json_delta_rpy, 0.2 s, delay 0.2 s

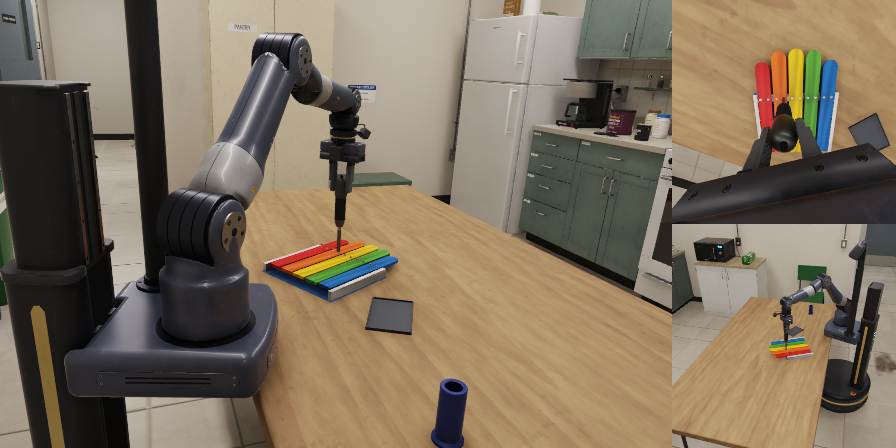R 311 528 213, 0 0 -100, 87 -49 0, 34. Base. Camera 234 -770 522, 5 95 -30, 100 -4 4

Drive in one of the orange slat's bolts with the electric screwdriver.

{"arm": {"position": {"x": -0.5, "y": 0.3, "z": -0.1}, "grip": 0.00}}
